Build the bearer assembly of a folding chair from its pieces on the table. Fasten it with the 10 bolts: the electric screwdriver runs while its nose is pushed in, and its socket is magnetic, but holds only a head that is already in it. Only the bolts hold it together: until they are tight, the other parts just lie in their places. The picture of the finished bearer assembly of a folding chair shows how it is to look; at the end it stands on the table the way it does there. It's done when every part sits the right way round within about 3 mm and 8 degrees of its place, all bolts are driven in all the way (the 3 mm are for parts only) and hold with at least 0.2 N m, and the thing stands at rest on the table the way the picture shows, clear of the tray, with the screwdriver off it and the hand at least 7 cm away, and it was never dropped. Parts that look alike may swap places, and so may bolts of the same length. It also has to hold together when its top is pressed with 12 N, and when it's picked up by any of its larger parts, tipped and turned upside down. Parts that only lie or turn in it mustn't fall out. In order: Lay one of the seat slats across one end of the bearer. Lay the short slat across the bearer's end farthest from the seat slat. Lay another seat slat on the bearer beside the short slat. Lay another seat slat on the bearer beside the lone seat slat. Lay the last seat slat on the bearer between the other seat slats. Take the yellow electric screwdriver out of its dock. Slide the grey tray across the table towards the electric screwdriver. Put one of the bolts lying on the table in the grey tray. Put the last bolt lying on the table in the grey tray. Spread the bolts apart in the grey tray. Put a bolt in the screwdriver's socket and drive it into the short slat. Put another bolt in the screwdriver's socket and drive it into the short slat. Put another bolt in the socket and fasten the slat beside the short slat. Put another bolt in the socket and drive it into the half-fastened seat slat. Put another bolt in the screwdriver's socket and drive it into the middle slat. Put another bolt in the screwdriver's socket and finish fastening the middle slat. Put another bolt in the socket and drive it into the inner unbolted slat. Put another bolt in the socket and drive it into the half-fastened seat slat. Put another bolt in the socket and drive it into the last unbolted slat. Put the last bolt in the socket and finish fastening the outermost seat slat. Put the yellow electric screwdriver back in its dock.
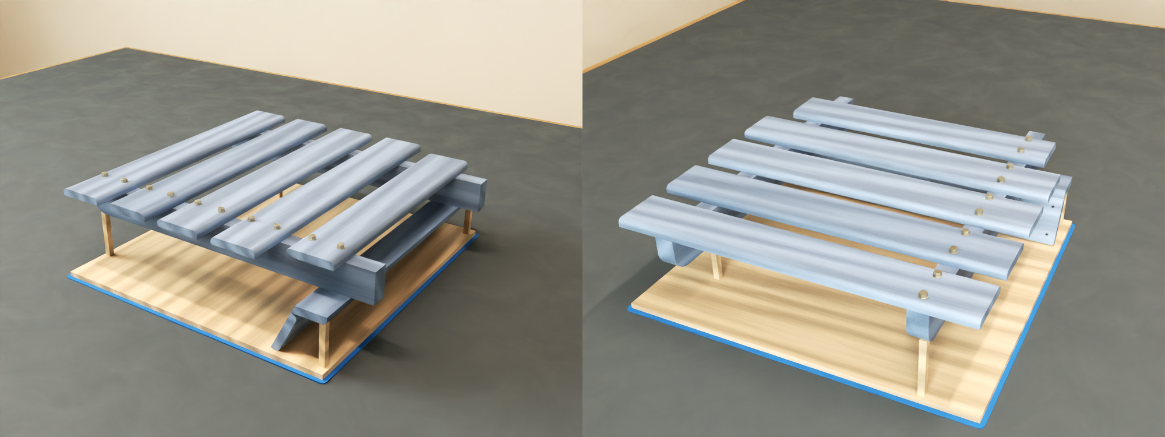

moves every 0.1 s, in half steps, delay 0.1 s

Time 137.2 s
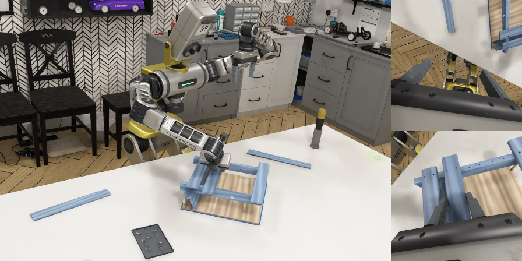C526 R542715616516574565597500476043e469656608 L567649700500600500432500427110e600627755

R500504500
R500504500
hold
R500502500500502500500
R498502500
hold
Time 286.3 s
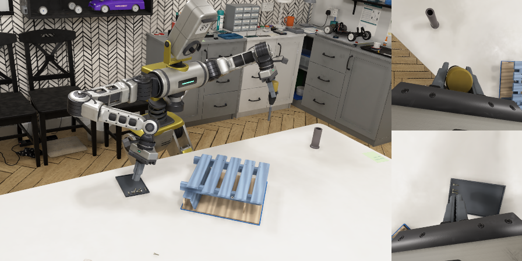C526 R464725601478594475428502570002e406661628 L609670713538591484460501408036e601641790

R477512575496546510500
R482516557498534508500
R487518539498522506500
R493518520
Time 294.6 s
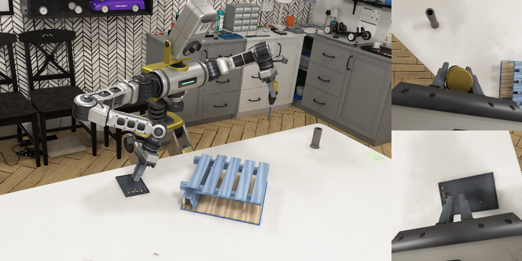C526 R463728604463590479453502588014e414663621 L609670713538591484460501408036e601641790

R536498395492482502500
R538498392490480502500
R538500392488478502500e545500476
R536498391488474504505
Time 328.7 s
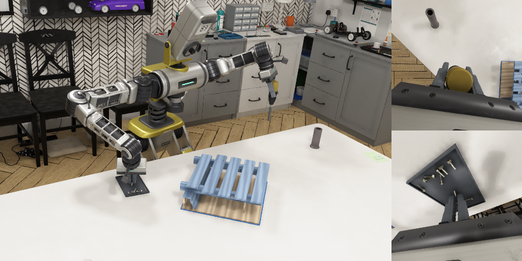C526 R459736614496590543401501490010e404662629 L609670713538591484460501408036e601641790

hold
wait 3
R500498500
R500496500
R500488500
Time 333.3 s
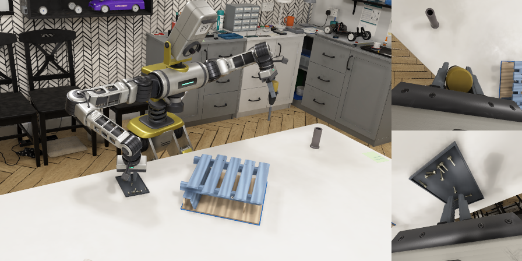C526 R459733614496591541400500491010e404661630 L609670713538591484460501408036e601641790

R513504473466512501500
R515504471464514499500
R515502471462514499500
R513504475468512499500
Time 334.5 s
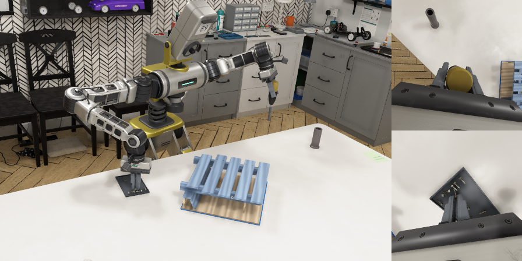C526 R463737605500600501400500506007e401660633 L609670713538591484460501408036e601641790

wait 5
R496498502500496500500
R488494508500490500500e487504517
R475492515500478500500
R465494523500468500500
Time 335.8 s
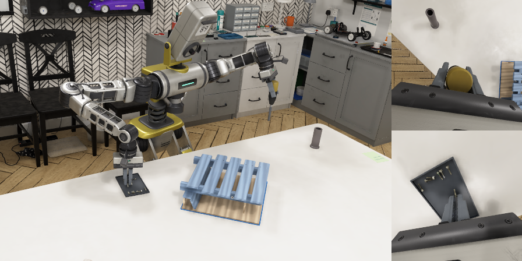C526 R454736611500600500403500476007e394659642 L609670713539591484460501408036e601642790

R490508508502490500500
R494506504
R496506500500500500504
hold
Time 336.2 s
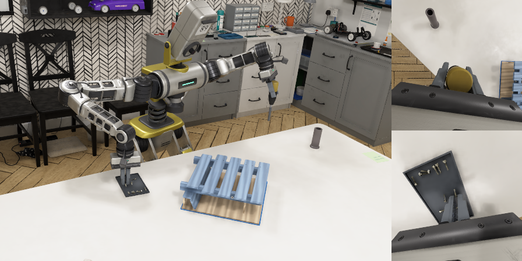C526 R452737612500600501405500470007e393658645 L609670713538591484460501408036e601642790

hold
hold
R500498500
R500494500
R500488500
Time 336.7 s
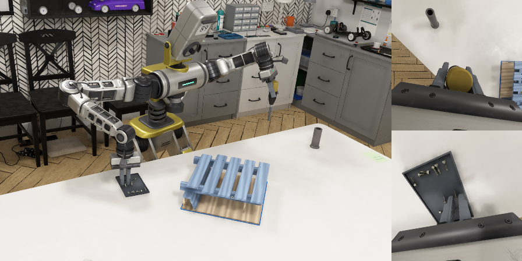C526 R452737612500600500405500470011e393658645 L609670713538591484460501408036e601642790

R500482500
R500484500
hold
hold
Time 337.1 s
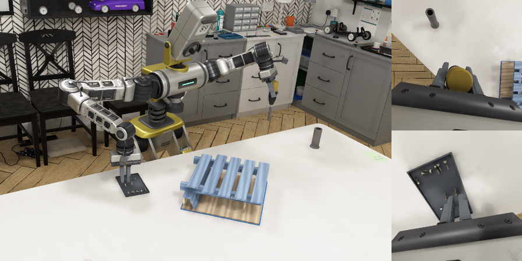C526 R452734612500600500405500470011e392658646 L609670713538591484460501408036e601642790

hold
R500500500
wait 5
R506498498500498500500
R518494495500496500500
R534494491500494500500
R550496486500490500500
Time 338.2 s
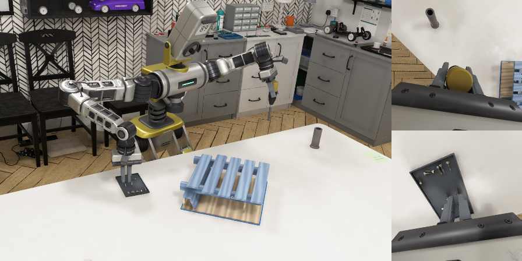C526 R454734611500600501405500469011e393658644 L609670713538591484460501408036e601642790

R559498484500488500500
R561500484500486500500
R554502486500488500500
R540506490500492500500
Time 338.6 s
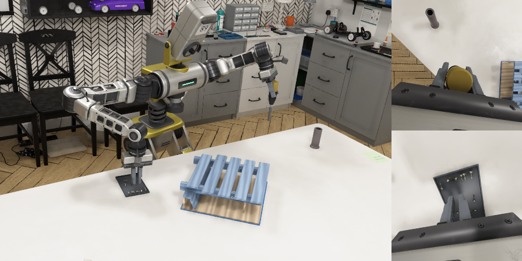C526 R465733608500600500408500461011e400660634 L609670713538591484460501408036e601642790

R526510495500496500500
R512512498
R504512500
R500510500
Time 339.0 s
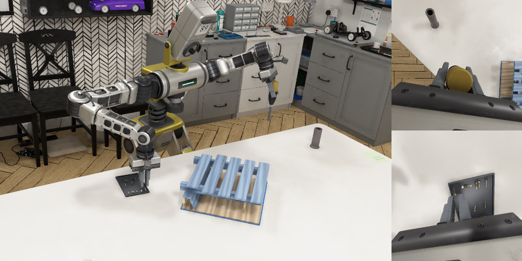C526 R471734607499600501410500457011e405662628 L609670713538591484460501408036e601642790

R500508500
hold
hold
R500500500500500500496
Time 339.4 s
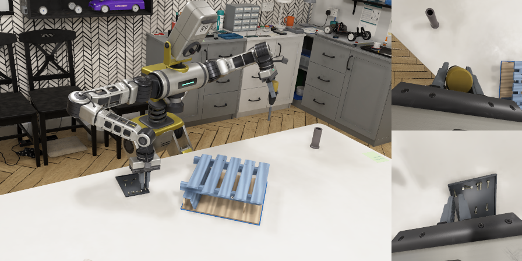C526 R472736607499600501410500457011e406662628 L609670713538591484460501408036e601642790

hold
hold
hold
R500500500500498498497
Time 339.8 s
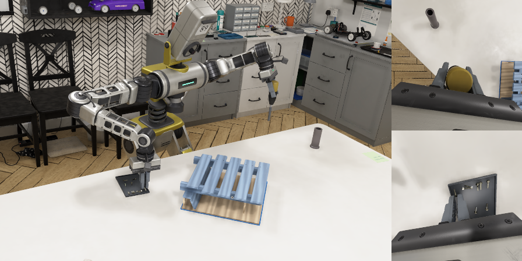C526 R472736607499600501410500457007e406662628 L609670713538591484460501408036e601642790

R500500500500498498506
R498500500500500500500
hold
hold
hold
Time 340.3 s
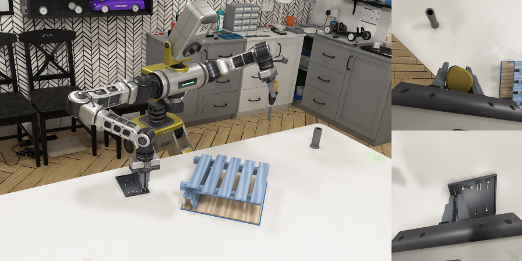C526 R471736607500600501410500457007e405662628 L609670713538591484460501408036e601642790

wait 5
R500500502
R490498512
R479498525
R473498535
R471500539
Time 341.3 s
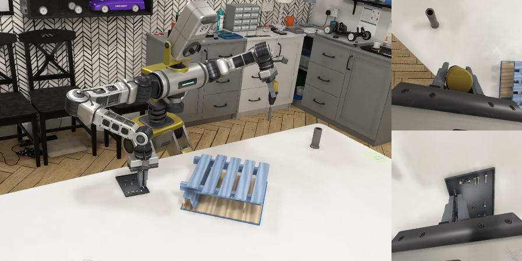C526 R469736610500600500410500457007e403661630 L609670713538591484460501408036e601642790

R477500531
R483500523
R491502514e490504512
R494502508500500500514
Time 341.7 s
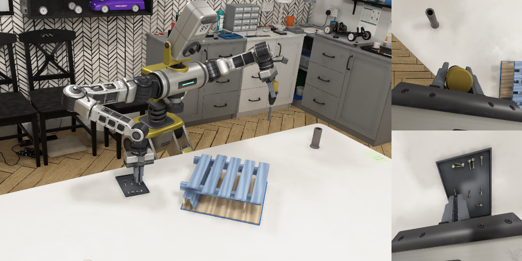C526 R464736616500600500410500457007e399659636 L609670713538591484460501408036e601642790

R496500502500500500504
hold
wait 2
R500498500
R500494500
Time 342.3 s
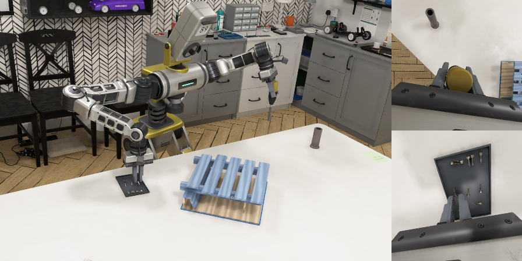C526 R464736617500600500410500457011e398660637 L609670713538591484460501408036e601642790

R500488500
R500482500
R500486500
hold
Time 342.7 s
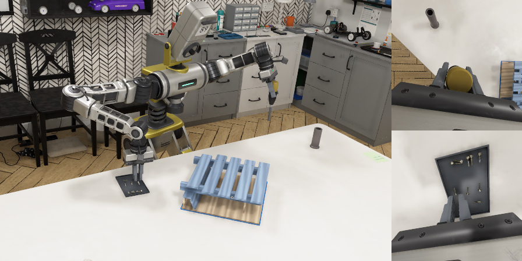C526 R464734617500600500410500457011e397660638 L609670713538591484460501408036e601642790

hold
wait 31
R500500494500500500503
R499500478
R496502458500500500506
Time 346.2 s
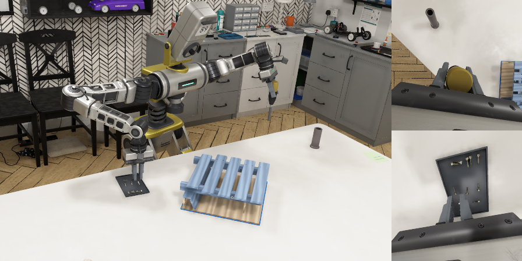C526 R464733616500600500410500457014e397660638 L609670713538591484460501408036e601642790

R494502440
R491502428500500500506
R491500426
R491500430500500500504
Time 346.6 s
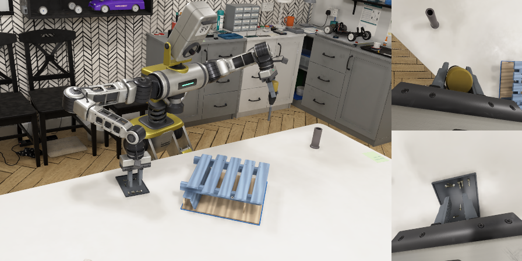C526 R463734605500600501410500457026e400660635 L609670713538591484460501408036e601642790

R494502442
R494506458
R497510476
R498512490
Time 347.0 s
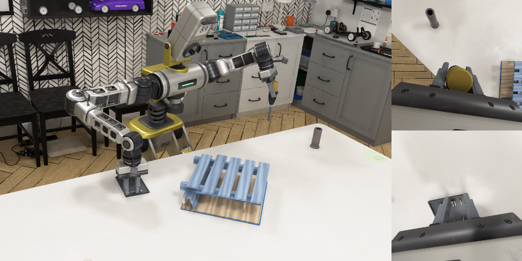C526 R461734592500600501410500457030e403661631 L609670713538591484460501408036e601642790

R500512496
R500508502
R496504508
R494500512
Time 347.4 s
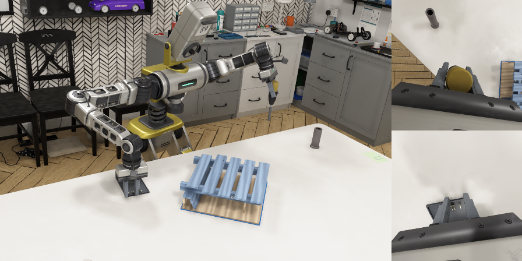C526 R461736592500600501410500457030e404662630 L609670713538591484460501408036e601642790

R493500514
R493500514
R493500516
R493500514
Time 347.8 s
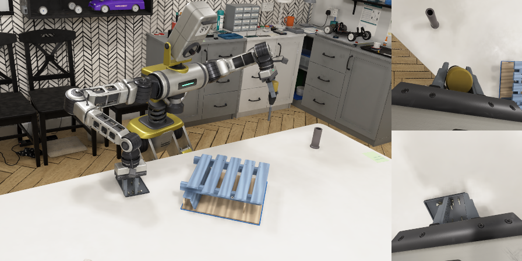C526 R460736595500600501410500457030e402661632 L609670713538591484460501408036e601642790

R493500514
R492500512
R494500510
hold
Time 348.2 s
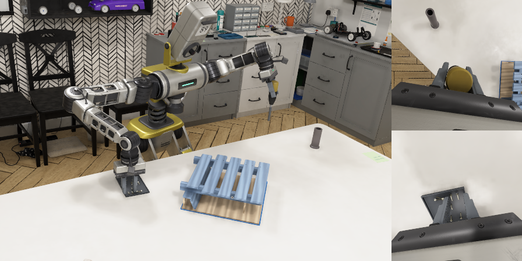C526 R458736597500600501410500457030e400660634 L609670713538591484460501408036e601642790

R500498500
R502492496
R502482496
R502478498
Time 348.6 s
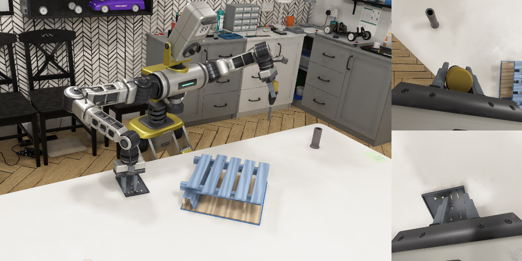C526 R458735597500600501410500457030e400660634 L609670713538591484460501408036e601642790

hold
hold
R500500498
hold
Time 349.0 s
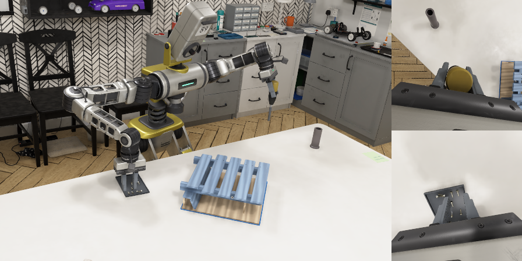C526 R458733597500600501410500457030e400660635 L609670713538591484460501408036e601642790

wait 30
R500500500500502500503
R504500502500514500500
R508500502500528500495
R512500504500546500500
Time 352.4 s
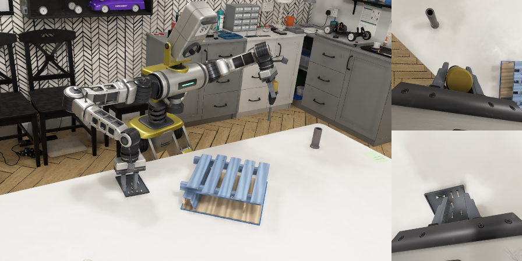C526 R459733597500600501408500461033e400660634 L609670713538591484460501408036e601642790

R514500505500560500492
R516500505500568500500
R516502503500568500497
R518502503500568500500
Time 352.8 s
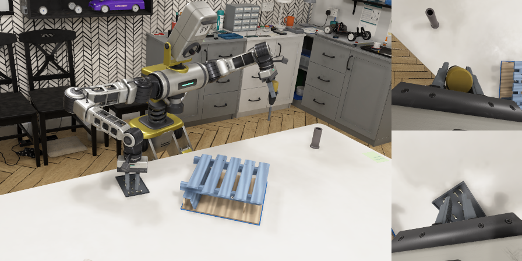C526 R462733598500600501400500500023e401660633 L609670713538591484460501408036e601642790

R518500505500570500497e508510492
R516500505500570500500
R516500505500570500500
R516500505500570500500
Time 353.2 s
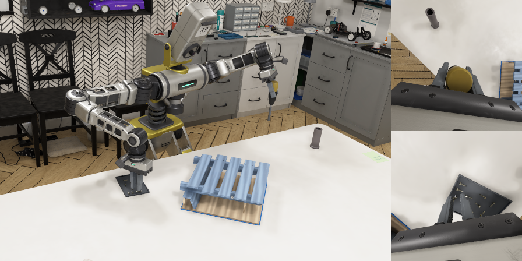C526 R465733599500600501413500549017e403662631 L609670713538591484460501408036e601643789

R516500505500568500495
R516500503500568500500
R516500503500568500500
R514502503500560500500
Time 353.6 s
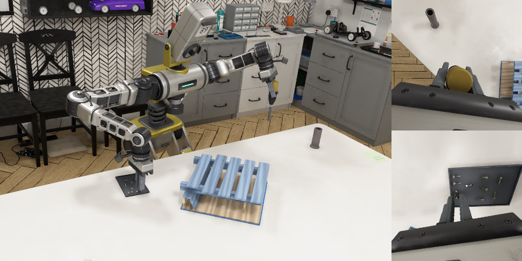C526 R469733600501600500447500585012e405662629 L609670713538591484460501408036e601643789

R512506504500546500500
R508510502500530500500
R504514502500516500503
R500514502
